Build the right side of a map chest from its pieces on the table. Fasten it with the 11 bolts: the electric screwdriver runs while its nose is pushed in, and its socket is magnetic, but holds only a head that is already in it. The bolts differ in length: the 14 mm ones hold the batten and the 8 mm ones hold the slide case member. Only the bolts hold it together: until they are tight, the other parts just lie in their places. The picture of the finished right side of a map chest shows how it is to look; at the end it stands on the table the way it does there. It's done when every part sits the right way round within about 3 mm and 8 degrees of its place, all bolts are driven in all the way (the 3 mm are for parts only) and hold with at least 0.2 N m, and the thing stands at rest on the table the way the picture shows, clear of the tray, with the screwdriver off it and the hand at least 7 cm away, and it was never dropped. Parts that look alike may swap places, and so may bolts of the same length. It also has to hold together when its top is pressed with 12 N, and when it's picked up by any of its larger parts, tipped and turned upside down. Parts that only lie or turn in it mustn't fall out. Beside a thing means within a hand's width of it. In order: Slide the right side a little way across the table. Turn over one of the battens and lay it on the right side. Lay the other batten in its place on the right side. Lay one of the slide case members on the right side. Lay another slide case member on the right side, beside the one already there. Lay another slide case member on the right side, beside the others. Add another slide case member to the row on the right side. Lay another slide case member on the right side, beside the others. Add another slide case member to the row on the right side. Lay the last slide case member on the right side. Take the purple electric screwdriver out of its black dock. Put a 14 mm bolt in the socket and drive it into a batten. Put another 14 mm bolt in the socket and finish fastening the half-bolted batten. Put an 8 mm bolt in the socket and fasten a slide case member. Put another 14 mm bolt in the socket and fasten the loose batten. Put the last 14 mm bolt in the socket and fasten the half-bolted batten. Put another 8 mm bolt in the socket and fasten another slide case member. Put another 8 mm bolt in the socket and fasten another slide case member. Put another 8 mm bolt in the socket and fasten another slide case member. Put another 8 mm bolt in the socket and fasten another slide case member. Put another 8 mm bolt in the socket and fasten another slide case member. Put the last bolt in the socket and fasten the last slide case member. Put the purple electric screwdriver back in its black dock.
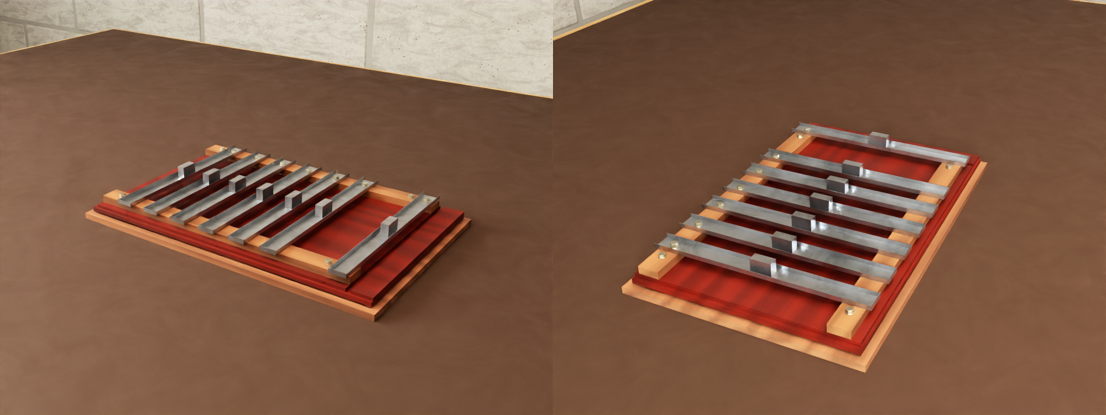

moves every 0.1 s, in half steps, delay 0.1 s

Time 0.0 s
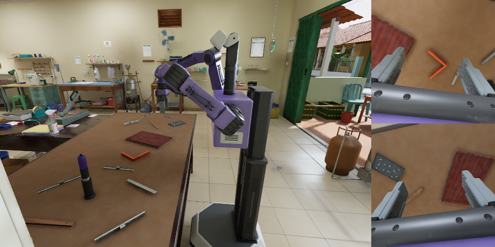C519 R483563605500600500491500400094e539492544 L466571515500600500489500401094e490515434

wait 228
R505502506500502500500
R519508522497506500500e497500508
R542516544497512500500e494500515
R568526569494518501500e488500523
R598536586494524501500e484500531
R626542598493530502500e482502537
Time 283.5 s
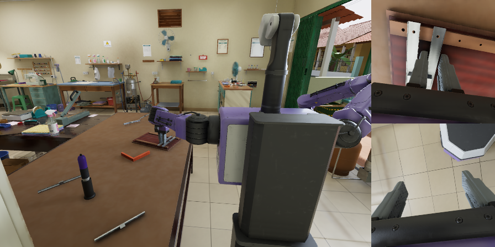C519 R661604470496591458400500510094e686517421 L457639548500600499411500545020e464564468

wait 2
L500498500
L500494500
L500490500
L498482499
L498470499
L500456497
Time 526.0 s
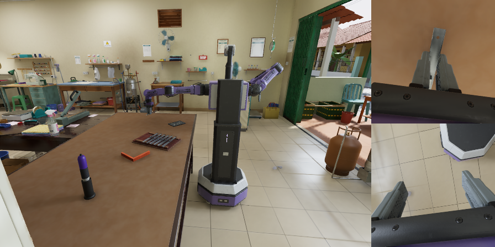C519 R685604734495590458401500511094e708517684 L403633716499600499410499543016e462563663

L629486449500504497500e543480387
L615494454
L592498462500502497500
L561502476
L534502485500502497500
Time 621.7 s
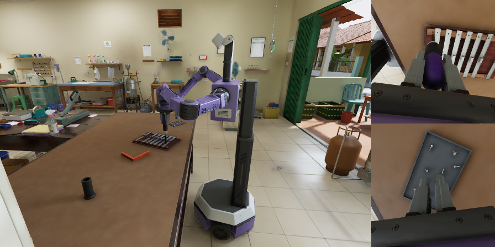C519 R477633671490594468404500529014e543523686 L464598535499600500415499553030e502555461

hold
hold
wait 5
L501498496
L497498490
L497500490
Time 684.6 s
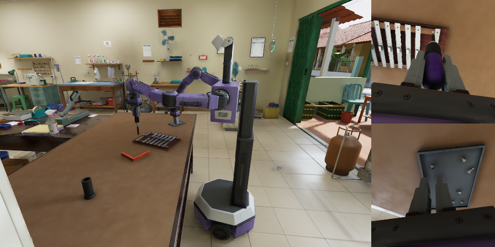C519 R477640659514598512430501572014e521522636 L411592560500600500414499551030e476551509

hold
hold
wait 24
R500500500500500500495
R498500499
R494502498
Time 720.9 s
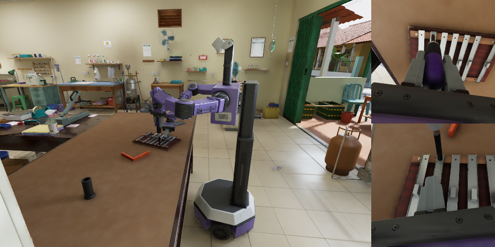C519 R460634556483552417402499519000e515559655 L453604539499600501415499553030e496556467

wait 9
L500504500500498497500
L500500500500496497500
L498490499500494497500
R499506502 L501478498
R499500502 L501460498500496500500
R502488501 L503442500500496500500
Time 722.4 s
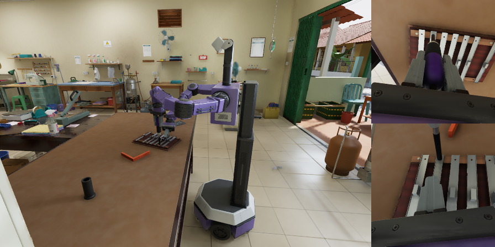C519 R460634557483553417402499519000e515559655 L453601539500600501414500550030e496555467

R502472501 L502440501
R500458500 L499450502
R499454502 L499466502
R502462501 L499480502
R503474500
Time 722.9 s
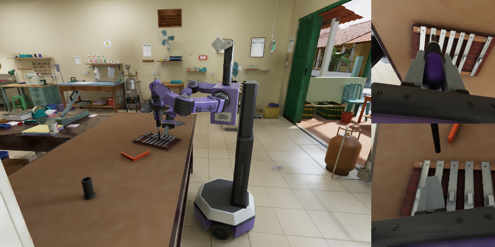C519 R460628557483553417402499519000e515554655 L453592539500600501413499549030e496551468

hold
hold
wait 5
R499500502
R492498507500504503500
R481496518501508506500
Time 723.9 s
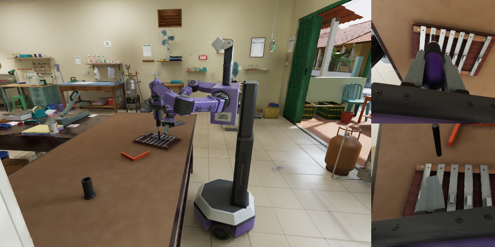C519 R460625557483553417402499519000e516551656 L453591539500600501413499549030e495551468

R465492536503514512500
R447490557506520519500e511490528
R431488581510528523500
R422490606517536528500
R417492633524542528500
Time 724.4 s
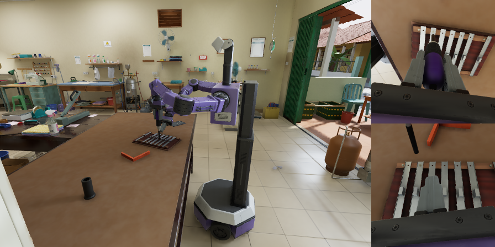C519 R450624567467553422406487532000e517550660 L453591539500600501413499549030e495551468

R421496661534546528500
R430500688543548523500e535466554
R450508708552548514500e541468559
R477516726559546502500e547472563
R513526735564544488500e555472564
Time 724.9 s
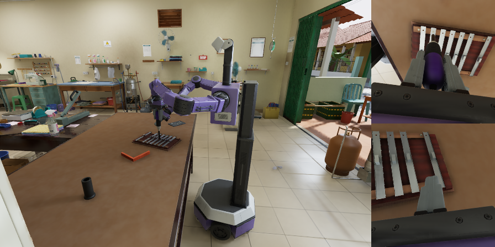C519 R435623603436562455425460553000e524544671 L453592539500600501413499549030e495551468

R549530730565538474500e557472561
R584536717563530460500e559474557
R615536692557520448500e560476553
R638536665549510439500e559480547
R649532635542498434500e554486541
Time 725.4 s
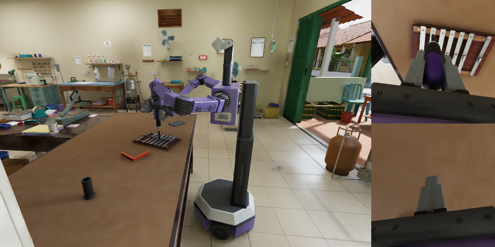C519 R449629649447585502427453549000e536539685 L453592539500600501413499549030e495551468

R648526612538488433500e546488532
R638520589534478435500e536492525
R623514576529474442500e528492516
R606508562525472447500e522496511
R589504552522472454500
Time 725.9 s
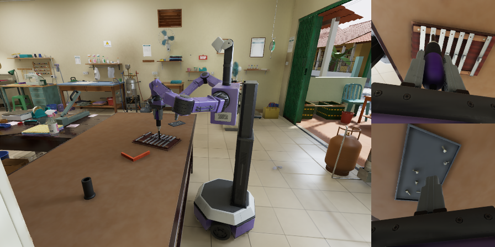C519 R477634670486596522407479530000e546537692 L453592539500600501413499549030e495551468

R570500543516476462500e511498506
R553498533512480471500
R534498521507488480500
R519500512504492488500
hold
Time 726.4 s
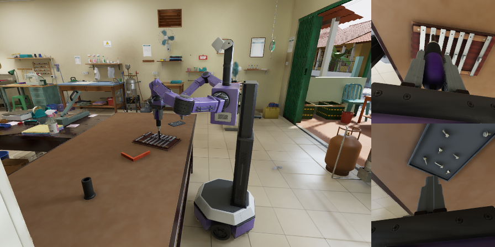C519 R489634678504595531401499514000e549536694 L453591539500600501413499549030e495551468

hold
hold
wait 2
R501500498500500500514
R501502498
R501506498
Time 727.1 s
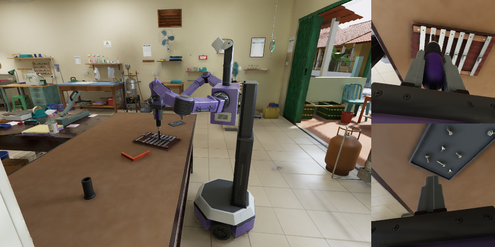C519 R490634678505595532401501513008e549536693 L453592539500600501413499549030e495551468

R501512498502502501500
R503520500
R503526500
R503526500
R500520500
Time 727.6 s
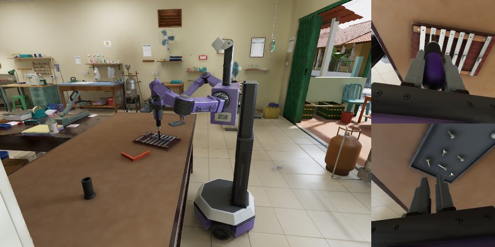C519 R490637678505594532401500514014e548537693 L453592539500600501413499549030e495551468

hold
hold
hold
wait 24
R501500498500500500495
R502500494
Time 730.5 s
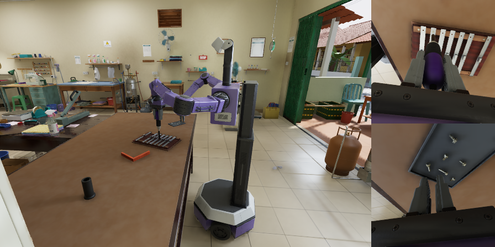C519 R490640678505594532401500514014e547538693 L453592539500600501413499549030e495551468

R501502488500502500500
R501502486500504500500
R501504486
R501504488
R500508493500502500500
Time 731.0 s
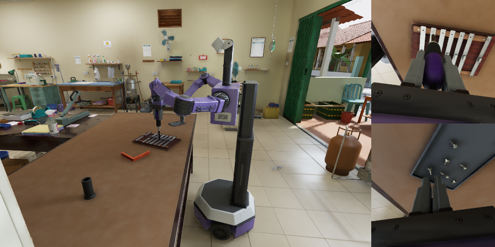C519 R490640676505594532401500515008e546538692 L453592539500600501413499549030e495551468

R501510498
R500512500
R502514501
R500514500
R502512501e499512504
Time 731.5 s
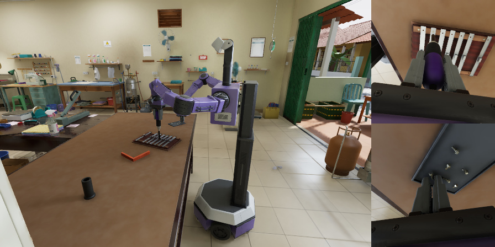C519 R490642675506594532401500516008e544540692 L453592539500600501413499549030e495551468

R500500500
hold
hold
hold
hold
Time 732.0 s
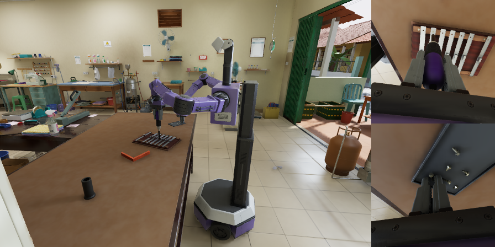C519 R490643675506594532401500516008e544540692 L453592539500600501413499549030e495551468

hold
R500500500500500500503
R500500500500500500503
R500500500500500500496
hold
hold
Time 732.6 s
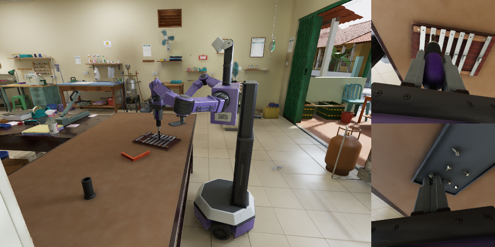C519 R490643675506594532401500516004e544540692 L453592539500600501413499549030e495551468

R501500498
R500500497
R501500496
R499500494500500500495
hold
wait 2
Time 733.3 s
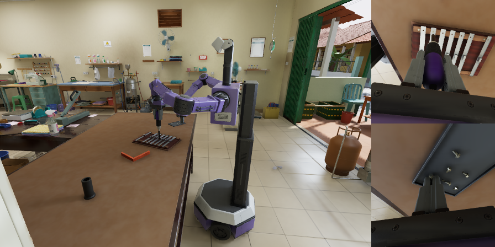C519 R490643674506594532401501516002e544540692 L453592539500600501413499549030e495551468

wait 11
R502498501 L502498504
R500490500 L505496516501500498500
R498480499497500500500 L508496536504498498500
R492466497490502503500 L514492568507498498500
R489460494476504505500 L518490599511496496500
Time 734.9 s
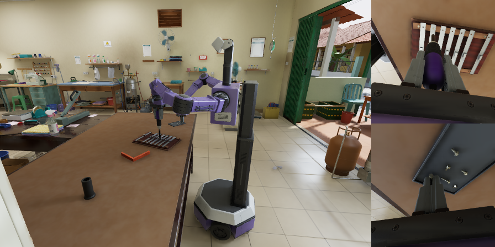C519 R490641674506595532401500516002e544540692 L453591542500600502413499549030e494550469

R479460492457506510500 L526486625514496495500e452488567
R471466488438508513500 L529486640515496494500
R462472484421512518500 L532486647515496494500
R457478480412512521500 L529486647516496492500e456492592
R454482481410514522500 L527488646518494493500
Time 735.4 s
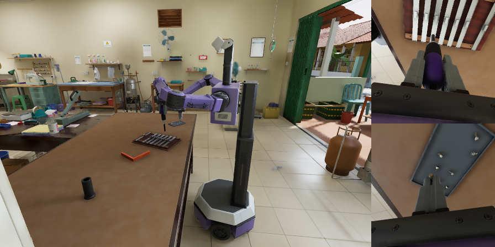C519 R484633672499600494402500522002e556542700 L458589569504599511411499546030e485547483

R455482483416512524500 L527490643518494493500
R461484488430512523500 L529490645518494493500e471500598
R470488493447508517500 L527490646516494495500
R481492496466506512500 L526488648516494495500e481506608
L523486648518494496500
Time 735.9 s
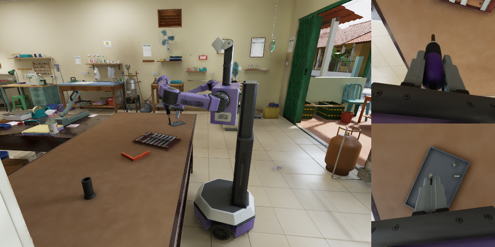C519 R476630669483583446404500529002e564555705 L464587599509597523409498542030e478546504

L525488649519496494500
L527492646519496494500e504510611
L529496645518496493500
L529500637516494495500
L525504622515494496500e520516596
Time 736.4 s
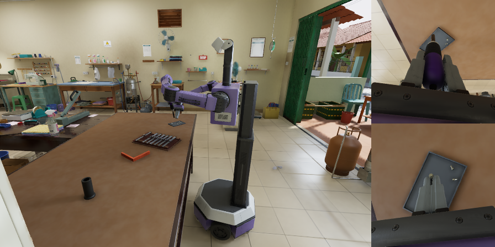C519 R475630669481580443405499530002e565557705 L469586630512593534408497539030e477547528

Re498496499 L523510602512496497500
L516518572
L509520544506498499500
L503518522
L500512510
